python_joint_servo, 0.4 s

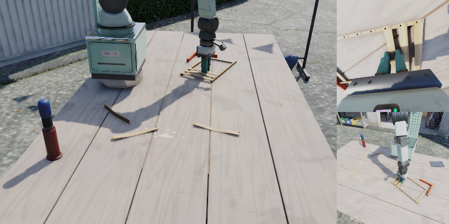R joints -11 55 10 116 -40 12 -100, 386 107 26, 0 0 -100, -40 -92 0, 18. Camera 402 -1425 634, -11 87 -48, 99 13 0
arm.servo_j([-0.191, 0.961, 0.175, 2.023, -0.701, 0.216, -1.746])
arm.gripper.move(0.018)

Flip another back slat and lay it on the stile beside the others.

arm.servo_j([-0.181, 0.963, 0.186, 2.023, -0.735, 0.222, -1.717])
arm.gripper.move(0.032)
